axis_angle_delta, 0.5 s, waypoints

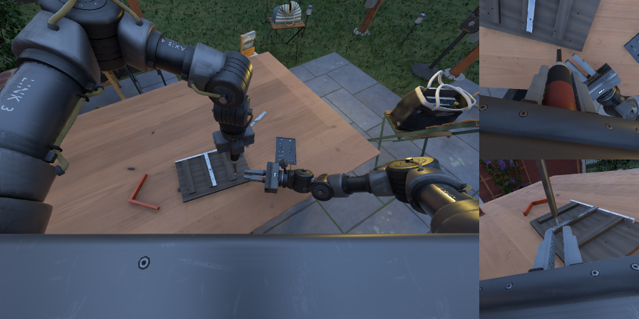R 425 -31 95, 17 98 -11, 99 -17 0, 13. L 431 16 231, 0 0 -100, 34 -94 0, 32. Base. Head 0 60. Camera 117 -1 751, 50 0 -87, 0 -100 0

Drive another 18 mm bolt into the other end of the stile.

right position: 6.8 -6.1 -1.4; rotation: -0.99 0.10 0.04 29.8
left position: 2.8 8.1 -0.8; rotation: -0.30 -0.95 -0.05 0.1; gripper: 1.0
base: 0.0 0.0 0.0
head: 0.1 -0.1
